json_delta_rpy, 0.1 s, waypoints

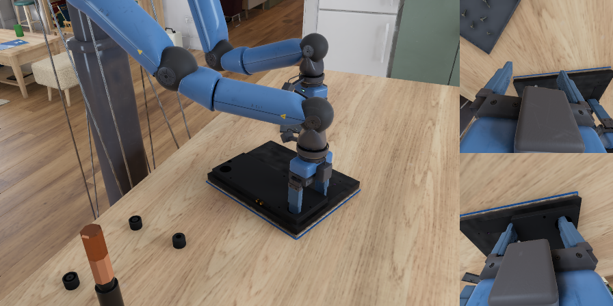R 627 -53 42, 0 0 -100, -22 -98 0, 86. L 494 217 91, 1 -1 -100, 86 -50 1, 94. Base. Camera 925 -759 638, -51 69 -52, 82 58 -4

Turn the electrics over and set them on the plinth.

{"right": {"position": {"x": -0.4, "y": -0.3, "z": 0.3}, "rotation": {"roll": 0.5, "pitch": 0.3, "yaw": 0.7}, "grip": 0.99}, "left": {"position": {"x": 0.2, "y": -0.3, "z": 0.3}}}
